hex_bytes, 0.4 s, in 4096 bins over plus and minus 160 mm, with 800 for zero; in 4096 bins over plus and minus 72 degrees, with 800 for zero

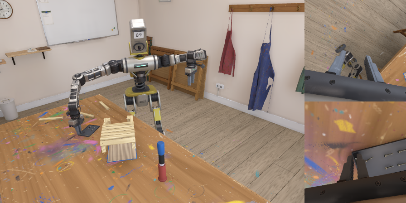R -582 842 1357, 0 100 0, 37 0 93, 10. L 256 585 1560, 0 100 0, -58 0 -82, 46. Base. Camera 868, -3 42 91, 100 6 0

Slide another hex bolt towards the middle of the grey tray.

80482983B8008007D2E8B800800800800800800953800800800
